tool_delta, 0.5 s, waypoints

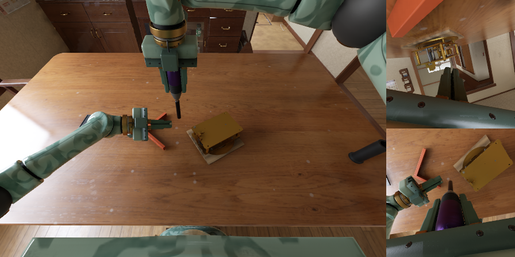R -47 265 321, 0 100 0, 100 0 0, 34. L -91 443 327, 94 26 21, -7 -44 89, 3. Base. Head 0 55. Camera 536, 0 82 57, 100 0 0

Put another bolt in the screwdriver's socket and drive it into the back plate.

R500500499500500500466 L480496530495484448497 B500500500
